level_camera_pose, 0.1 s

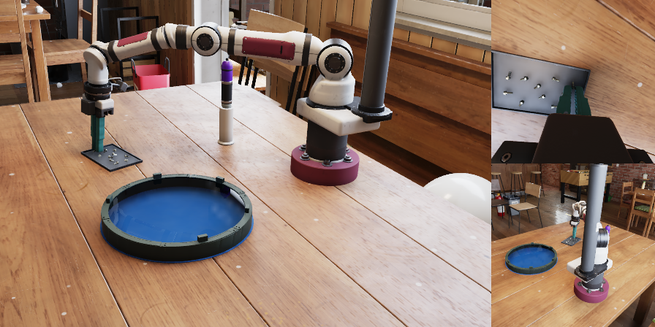R -376 565 1350, -9 100 0, -77 -7 64, 6. Camera 585, 1 41 91, 100 -3 0
R406641587491600500423493564006

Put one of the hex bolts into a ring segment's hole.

R407636586494600499425496566000
